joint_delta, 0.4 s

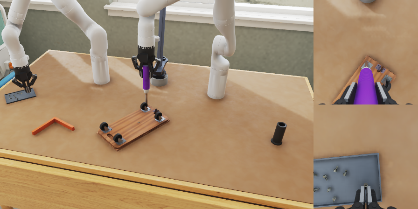R joints -47 36 10 115 -13 30 -77, 294 -654 42, 0 0 -100, -60 80 0, 2. L joints 15 29 -59 103 28 63 95, 278 -2 209, 0 -2 -100, 0 100 -2, 36. Camera 1430 303 868, -80 -18 -57, -22 98 0

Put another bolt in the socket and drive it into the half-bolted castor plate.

R516443481493541585561498 L500499499499499501501490
